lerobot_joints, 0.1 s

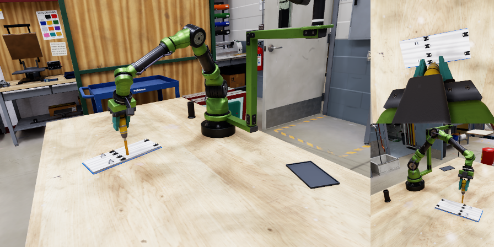R joints -38 33 -33 89 -29 71 70, 470 31 150, 10 -41 -91, -97 -25 0, 34. Camera 621 1013 473, -38 -86 -33, -90 43 -8
{"j1.pos": -38.2, "j2.pos": 33.1, "j3.pos": -32.6, "j4.pos": 89.1, "j5.pos": -28.8, "j6.pos": 71.3, "j7.pos": 70.3, "grip.pos": 36}

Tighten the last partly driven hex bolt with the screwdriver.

{"j1.pos": -37.8, "j2.pos": 33.6, "j3.pos": -32.5, "j4.pos": 88.2, "j5.pos": -28.6, "j6.pos": 71.5, "j7.pos": 69.9, "grip.pos": 0}
